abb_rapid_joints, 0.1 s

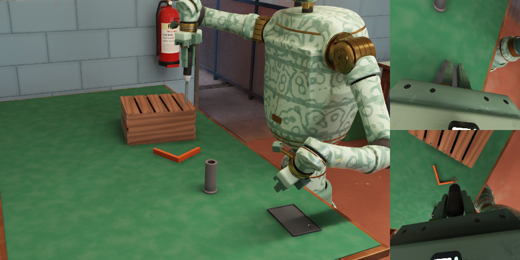R joints 105 56 -80 119 148 -128 -9, 406 -240 348, 0 1 -100, -87 -50 0, 31. L joints 2 37 13 106 125 -129 -16, 350 321 97, -2 -63 -78, -95 -23 20, 11. Torso joints 334. Base. Camera 1082 1272 741, -39 -84 -37, -91 42 2
T_ROB_R: MoveAbsJ [105.5,55.7,-80.0,118.8,148.2,-127.9,-9.4], vmax, fine, tool0;
T_ROB_R: g_MoveTo 31.2;
T_ROB_L: MoveAbsJ [1.7,36.8,12.7,106.2,125.0,-128.8,-16.4], vmax, fine, tool0;
T_ROB_L: g_MoveTo 10.7;
Set_torso [334.3];
Set_base [0.0,0.0,0.0];

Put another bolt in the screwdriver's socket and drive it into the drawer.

T_ROB_R: MoveAbsJ [103.9,61.8,-79.2,117.5,147.9,-130.2,-15.5], vmax, fine, tool0;
T_ROB_R: g_MoveTo 0.2;
T_ROB_L: MoveAbsJ [1.3,34.2,15.7,108.1,121.7,-136.8,-34.9], vmax, fine, tool0;
Set_torso [335.7];
